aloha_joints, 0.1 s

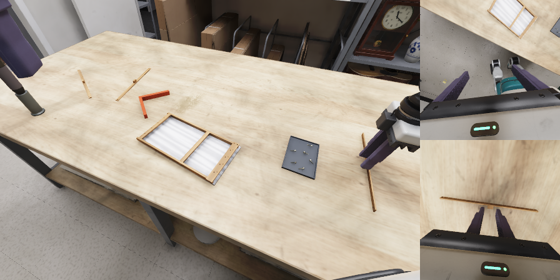R joints 93 84 -102 92 90 -81 -49, 396 -528 33, 0 -1 -100, -84 55 0, 34. L joints 141 40 -91 97 136 -115 67, 324 185 416, 0 0 -100, 1 -100 0, 128. Torso joints 277. Base. Camera 148 -13 484, 66 -11 -74, -16 -99 0
[2.460, 0.698, -1.581, 1.687, 2.369, -2.005, 1.175, 1.00, 1.628, 1.467, -1.787, 1.603, 1.568, -1.413, -0.857, 0.26, 0.277, 0.000, 0.000, 0.000]

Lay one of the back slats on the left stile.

[2.460, 0.698, -1.581, 1.687, 2.369, -2.005, 1.176, 1.00, 1.600, 1.460, -1.797, 1.599, 1.565, -1.372, -0.853, 0.26, 0.277, 0.000, 0.000, 0.000]
